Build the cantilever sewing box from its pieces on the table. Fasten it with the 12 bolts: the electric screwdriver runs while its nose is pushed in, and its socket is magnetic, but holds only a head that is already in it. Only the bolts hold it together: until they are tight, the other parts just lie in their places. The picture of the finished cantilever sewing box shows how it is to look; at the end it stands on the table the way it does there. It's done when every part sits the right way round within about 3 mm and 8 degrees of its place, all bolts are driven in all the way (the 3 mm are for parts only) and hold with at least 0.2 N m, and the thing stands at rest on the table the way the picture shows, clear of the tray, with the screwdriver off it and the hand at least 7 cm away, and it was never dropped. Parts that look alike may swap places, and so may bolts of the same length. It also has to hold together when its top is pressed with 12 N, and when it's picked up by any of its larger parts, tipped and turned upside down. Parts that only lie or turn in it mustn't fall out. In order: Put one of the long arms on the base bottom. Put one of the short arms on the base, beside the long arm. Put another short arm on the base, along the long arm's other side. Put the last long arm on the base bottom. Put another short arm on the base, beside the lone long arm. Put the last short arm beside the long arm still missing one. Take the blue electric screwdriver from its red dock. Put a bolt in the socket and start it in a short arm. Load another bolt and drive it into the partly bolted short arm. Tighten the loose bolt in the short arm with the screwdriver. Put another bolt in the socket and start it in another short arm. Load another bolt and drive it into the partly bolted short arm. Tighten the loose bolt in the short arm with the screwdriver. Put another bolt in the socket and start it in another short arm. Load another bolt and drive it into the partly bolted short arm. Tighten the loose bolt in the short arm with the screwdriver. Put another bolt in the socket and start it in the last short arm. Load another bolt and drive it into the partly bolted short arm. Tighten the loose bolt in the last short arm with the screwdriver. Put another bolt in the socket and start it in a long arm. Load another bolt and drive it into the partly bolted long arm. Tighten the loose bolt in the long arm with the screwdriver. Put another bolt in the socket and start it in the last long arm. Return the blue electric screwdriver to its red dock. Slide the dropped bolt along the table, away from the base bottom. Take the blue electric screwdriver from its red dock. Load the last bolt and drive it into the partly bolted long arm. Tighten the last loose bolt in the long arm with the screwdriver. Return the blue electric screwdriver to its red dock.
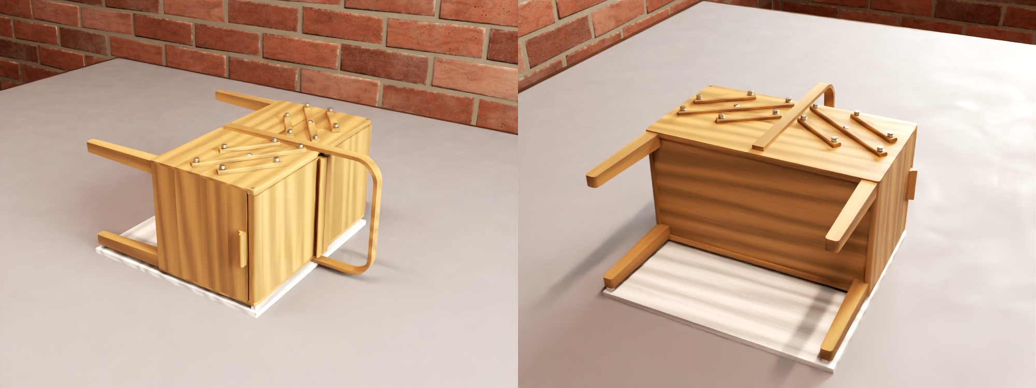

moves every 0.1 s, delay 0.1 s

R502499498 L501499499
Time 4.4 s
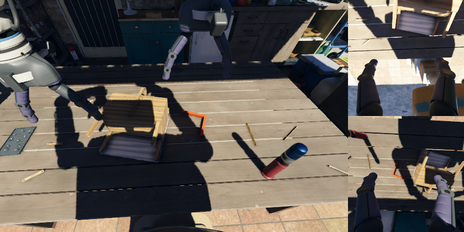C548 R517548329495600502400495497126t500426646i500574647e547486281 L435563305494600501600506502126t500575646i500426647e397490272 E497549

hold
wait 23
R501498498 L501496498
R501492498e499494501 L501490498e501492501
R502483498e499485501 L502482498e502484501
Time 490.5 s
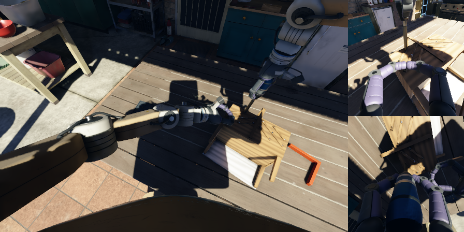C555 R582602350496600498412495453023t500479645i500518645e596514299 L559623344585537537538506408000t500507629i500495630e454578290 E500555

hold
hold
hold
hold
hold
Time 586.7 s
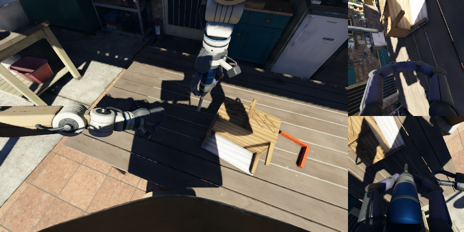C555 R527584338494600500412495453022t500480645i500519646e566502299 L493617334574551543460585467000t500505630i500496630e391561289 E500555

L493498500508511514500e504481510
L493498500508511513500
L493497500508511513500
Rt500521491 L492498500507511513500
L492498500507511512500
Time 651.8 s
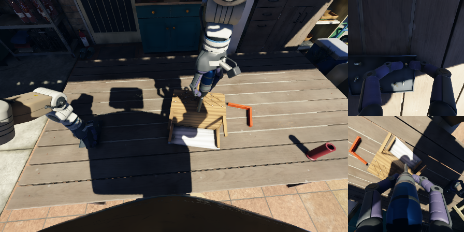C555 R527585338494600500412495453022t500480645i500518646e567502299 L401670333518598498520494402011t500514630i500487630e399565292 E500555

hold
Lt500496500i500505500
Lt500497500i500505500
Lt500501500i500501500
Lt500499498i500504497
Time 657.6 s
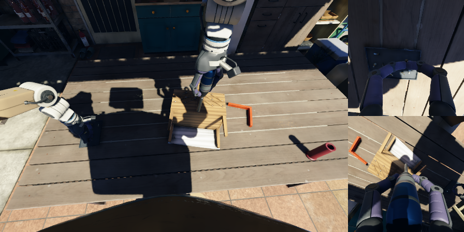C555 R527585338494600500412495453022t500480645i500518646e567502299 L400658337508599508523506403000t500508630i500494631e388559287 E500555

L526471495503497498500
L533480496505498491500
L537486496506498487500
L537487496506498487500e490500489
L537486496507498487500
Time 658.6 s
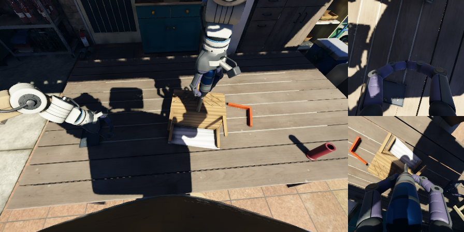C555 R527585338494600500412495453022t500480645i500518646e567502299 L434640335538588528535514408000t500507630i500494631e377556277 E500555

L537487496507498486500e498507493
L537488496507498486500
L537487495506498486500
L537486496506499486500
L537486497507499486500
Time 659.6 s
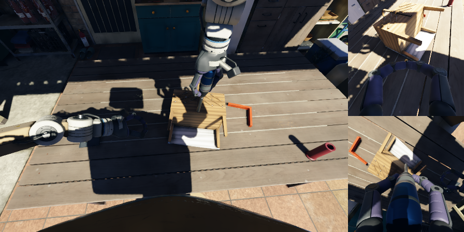C555 R527585338494600500412495453022t500480645i500518646e567502299 L473628333571553547548513413000t500507630i500495630e379569272 E500555

L537488497506499487500
L536487497506499486500
L535487496506499486500
L536487496506499486500
L536488496506499486500
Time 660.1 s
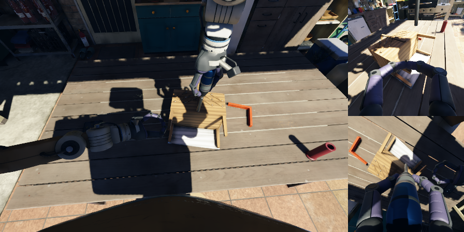C555 R527585338494600500412495453022t500480645i500518646e566502299 L492621332580529552552509415000t500507630i500495630e388580271 E500555

L536489497505499486500e529522500
L537490498505499487500
L537491499505499489500
L535494502504500491500
L532497505503500493500
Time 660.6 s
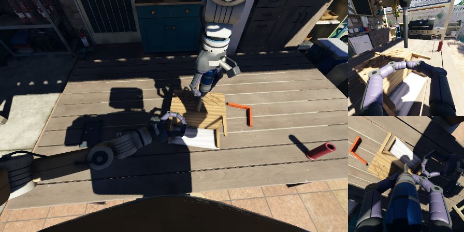C555 R527585338494600500412495453022t500480645i500518646e566502299 L512616332584506555554504416000t500507630i500495630e403592271 E500555

L528500508
L525502508501500498500
L521503508
L515503506
L507501503500499500500
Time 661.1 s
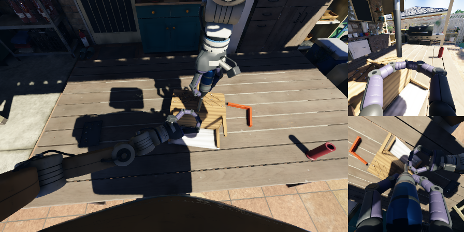C555 R527585338494600500412495453022t500480645i500518646e566502299 L525618336584499554554503416000t500507630i500495630e418596273 E500555

hold
hold
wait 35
L500499499
R501498498 L499499500
Re498497499 L498498501
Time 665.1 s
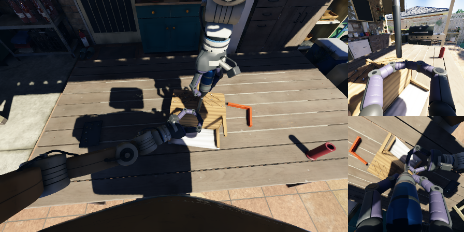C555 R527585338494600500412495453022t500480645i500518646e566502299 L526618337584499555555503416000t500507630i500495630e420597273 E500555

R501498497 L498497502
L498497503
R501498497 L498498503
L499498502
R501498497
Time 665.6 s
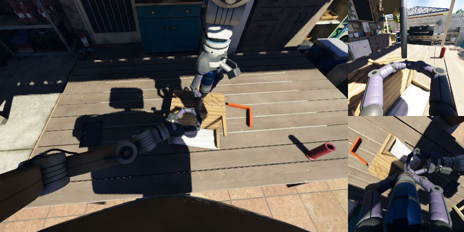C555 R527585337494600500412495453022t500480645i500518646e567501299 L525618339584499555555503416000t500507630i500495630e420596274 E500555

L500498499
hold
L500498499
Le500498505
hold
hold
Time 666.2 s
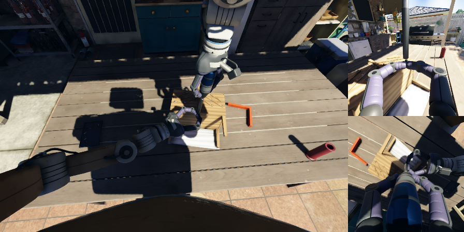C555 R527585337494600500412495453022t500480645i500518646e567501299 L525618339584499555555503416000t500507630i500495630e420595275 E500555

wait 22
L500498499
L500497499
L500496500
hold
L500497499
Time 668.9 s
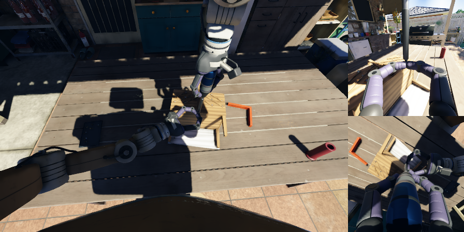C555 R527585337494600500412495453022t500480645i500518646e567501298 L525617339584499555555503416000t500507630i500495630e420595275 E500555

L500496498
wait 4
L500498499
hold
hold
R501498499500495500500
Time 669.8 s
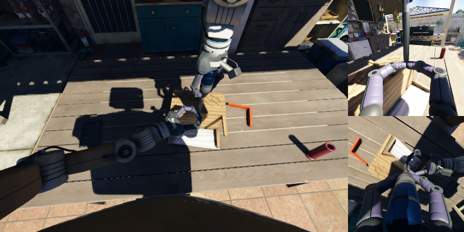C555 R527585337494600500412495453022t500480645i500518646e567501298 L525616339584499555555503416000t500507630i500495630e419595275 E500555

R501498499500476500500e497494497
R501498499500456500500
R502498500501446500500
R501498500501445500500
R501498501500444500500
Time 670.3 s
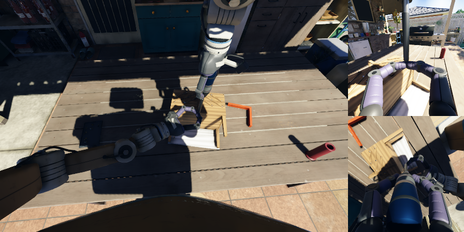C555 R526585337495600497447495415022t500480645i500519646e566498297 L525616339584499555555503416000t500507630i500495630e419595275 E500555

R500498501500445500500
R500498501500445500500 Li500506496
R500498500500454500500e496502500 Li500506497
R500498498501493500500
R501499497501533500500 Li500507496
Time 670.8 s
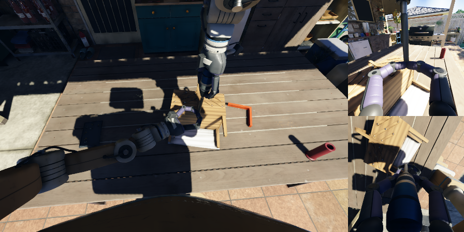C555 R525585337499600494541495409022t500480645i500519646e564496295 L525616339584499555555503416000t500507630i500495631e419595275 E500555

R501498496500552500500 Li500505497
R501498496500555501500
R500499496500555500500 Li500507496
R500499496500555500500e500508504
R499498496500555500500 Lt500496498
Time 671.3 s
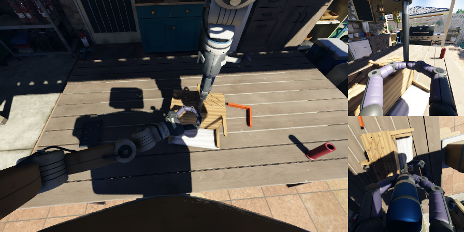C555 R526585337495600497451495413022t500480645i500519646e567501298 L524616339584500555555503416000t500507630i500495631e419595275 E500555

R499498497500550500500e498502501 Li500508495
R499498497500531500500 Lt500495497
R500498498500511500500
hold
hold
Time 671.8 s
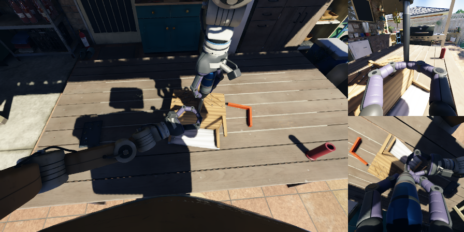C555 R527585337494600501412495453022t500480645i500519646e567501299 L525616339584499555555503416000t500507630i500495631e419595275 E500555

Lt500496497
Lt500496498i500507496
L500497499
Lt500497498i500506496
hold
L500499499
hold
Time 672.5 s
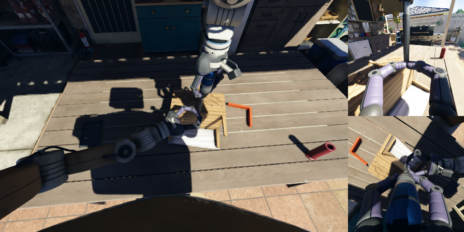C555 R527585337494600501412495453022t500480645i500519646e567501299 L524616339584499555555503416000t500507630i500495631e419595275 E500555

L500501499
L500503499
L500506499
L500508498
L501507498
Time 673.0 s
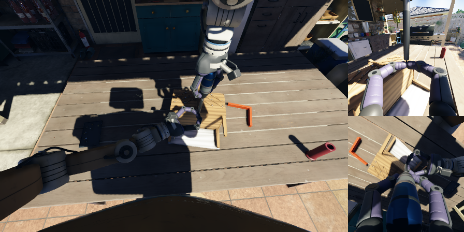C555 R527586337494600501412495453022t500480645i500519646e567501299 L524618339584499555555503416000t500508630i500495631e420595275 E500555

L501505499i500505497
L500502499
hold
hold
L500499499
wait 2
